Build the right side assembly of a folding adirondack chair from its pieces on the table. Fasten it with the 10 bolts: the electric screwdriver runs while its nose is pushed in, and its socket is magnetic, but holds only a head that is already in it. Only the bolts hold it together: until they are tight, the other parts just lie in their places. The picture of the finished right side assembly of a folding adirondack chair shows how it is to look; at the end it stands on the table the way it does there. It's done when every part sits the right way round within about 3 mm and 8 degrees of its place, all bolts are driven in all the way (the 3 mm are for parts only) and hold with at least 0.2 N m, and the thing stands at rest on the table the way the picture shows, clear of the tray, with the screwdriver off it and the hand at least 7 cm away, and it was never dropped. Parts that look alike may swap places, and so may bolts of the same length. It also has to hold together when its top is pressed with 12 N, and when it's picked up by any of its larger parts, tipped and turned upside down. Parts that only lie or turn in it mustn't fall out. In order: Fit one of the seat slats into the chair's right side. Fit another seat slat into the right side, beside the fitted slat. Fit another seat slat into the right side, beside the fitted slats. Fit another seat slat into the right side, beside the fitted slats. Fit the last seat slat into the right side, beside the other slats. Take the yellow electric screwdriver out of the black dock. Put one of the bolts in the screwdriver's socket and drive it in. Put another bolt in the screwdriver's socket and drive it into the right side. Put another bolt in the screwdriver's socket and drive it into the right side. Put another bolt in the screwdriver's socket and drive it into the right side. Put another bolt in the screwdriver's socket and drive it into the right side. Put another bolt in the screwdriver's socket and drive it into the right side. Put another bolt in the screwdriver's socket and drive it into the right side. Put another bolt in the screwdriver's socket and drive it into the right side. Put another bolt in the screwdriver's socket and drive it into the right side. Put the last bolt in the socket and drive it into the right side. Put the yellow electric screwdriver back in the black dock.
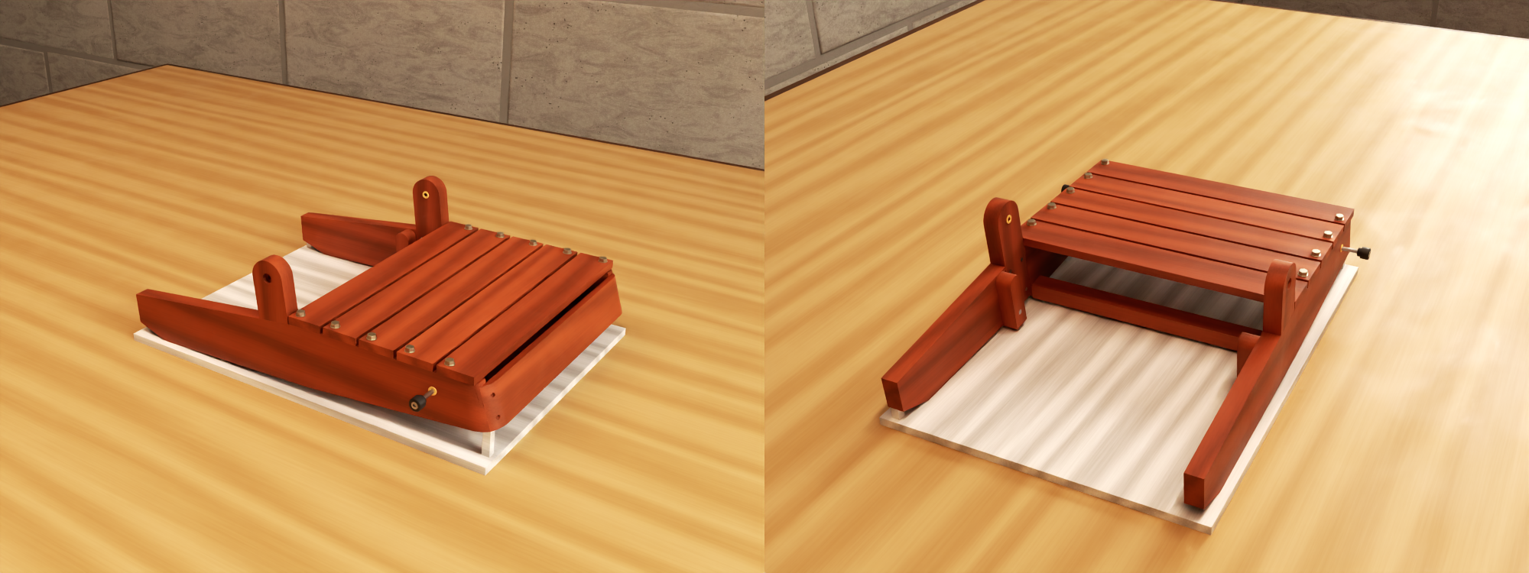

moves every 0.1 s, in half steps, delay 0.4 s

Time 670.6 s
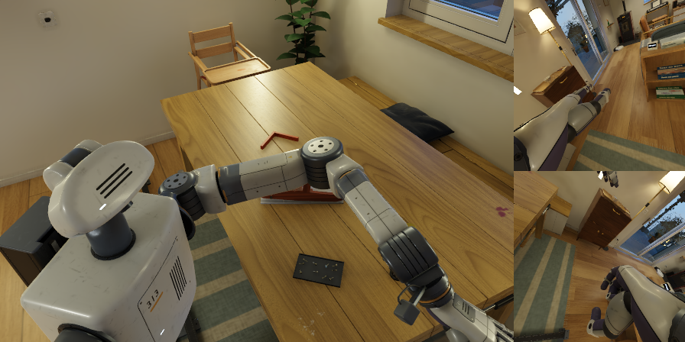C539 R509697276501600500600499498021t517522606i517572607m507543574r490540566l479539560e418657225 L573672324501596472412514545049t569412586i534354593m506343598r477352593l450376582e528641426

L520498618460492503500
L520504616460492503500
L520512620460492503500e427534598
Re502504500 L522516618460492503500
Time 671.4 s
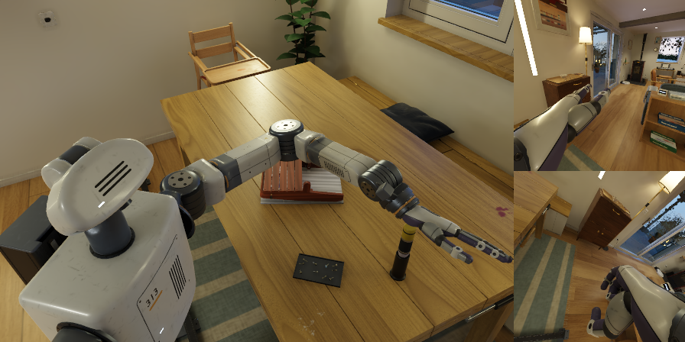C539 R509697275501600500600499498021t517522606i517572607m507543574r490540566l479539560e418656225 L582667369504568427407530523049t569412586i534354593m506343598r477352593l450376582e510656473

L516532582470494503500
L518534580472494503500
L515536579472496501500e467562508
L516544581470496501500
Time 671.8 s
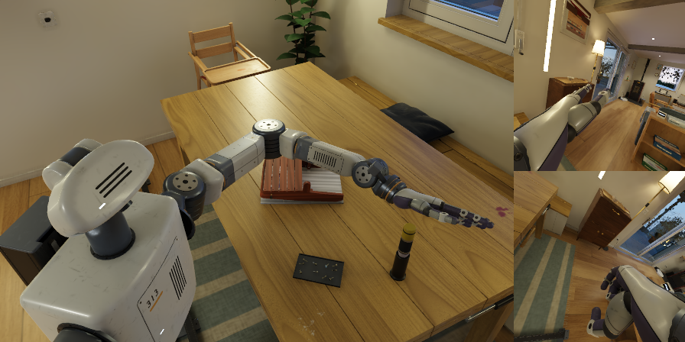C539 R509697276501600500600499498021t517522606i517572607m507543574r490540566l479539560e418656225 L585671389507548413406533510049t569412586i534354593m506343598r477352593l450376582e497663485

L517550586468494501500e465592488
L518560592466492502500e465612473
L514570597466492502500e468620457
L514576593468494501500e478616443
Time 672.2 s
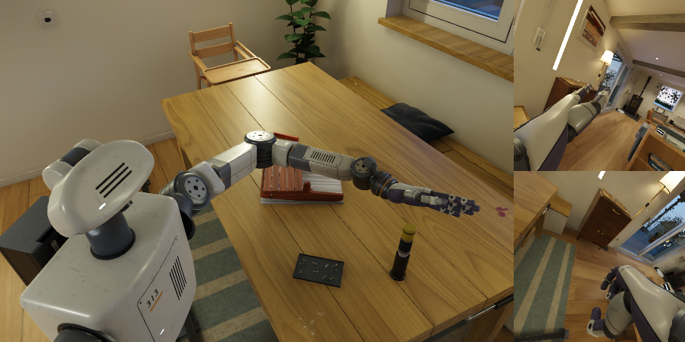C539 R509697275501600500600499498021t517522606i517572607m507543574r490540566l479539560e418656225 L589677405510530405405533500049t569412586i534354593m506343598r477352593l450376582e490674488

L515580589470494501500e490604429
L516584581470494501500e505590420
L514582571472494501500e517570418
L512576561474496502500e526550425
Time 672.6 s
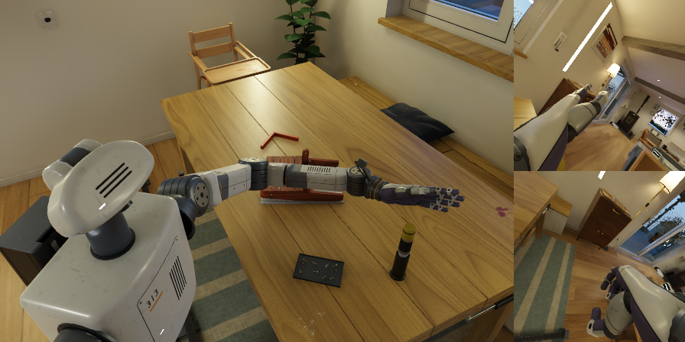C539 R509697276501600500600499498021t517522606i517572607m507543574r490540566l479539560e418657225 L592688423515509402406531488049t569412586i534354593m506343598r477352593l450376582e483694484

L511562551480498501500e532528438
L508542537486498500500
L506526523492498501500e522500476
L502510510496500501500
